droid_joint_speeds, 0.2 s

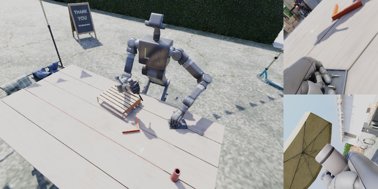R joints 33 -2 -21 81 122 -50 14, 492 85 325, -42 75 52, 90 41 14, 0, tips 36 64 103, 19 35 72, 5 34 73, -9 29 69, -21 28 68. L joints 13 62 -22 97 67 -44 -10, 462 380 -2, 5 -2 -100, -91 41 -5, 5, tips 17 -33 105, 18 -62 107, 6 -44 74, -10 -40 66, -21 -39 59. Torso joints 271. Base. Camera 1292 431 948, -70 -29 -65, -42 90 5

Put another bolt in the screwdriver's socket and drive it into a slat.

[0.00, 0.00, 0.00, 0.00, 0.00, 0.00, 0.00, 1.00, 0.000, 0.000, 0.000, 0.000, 0.000, 0.000, 0.000, 0.000, 0.000, 0.000, 0.000, 0.000, 0.000, 0.000, 0.000, 0.00, 0.00, 0.00, 0.00, -0.01, 0.00, 0.01, 1.00, 0.005, -0.023, -0.008, 0.005, 0.021, -0.011, 0.000, -0.001, -0.012, 0.000, 0.004, -0.014, 0.003, 0.000, -0.014, 0.000, 0.000, 0.000, 0.00]
